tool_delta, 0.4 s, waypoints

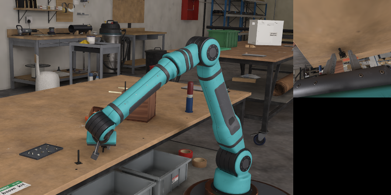R -161 531 1489, -4 62 79, -100 -1 -5, 36. Base. Camera 555, 1 21 98, 100 -3 0

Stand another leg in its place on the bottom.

R506499506500500500500 B500500500
